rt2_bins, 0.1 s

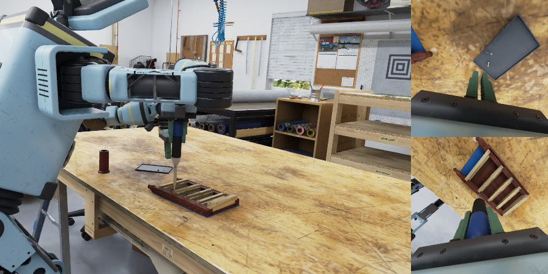R 389 -232 216, 0 0 -100, 87 -49 0, 32. L 560 42 76, 8 -4 -100, 35 94 -1, 7. Base. Camera -310 -1119 447, 67 72 -19, 74 -67 6

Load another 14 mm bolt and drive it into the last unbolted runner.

0 128 128 128 128 128 128 255 132 131 122 131 132 139 235 128 128 128
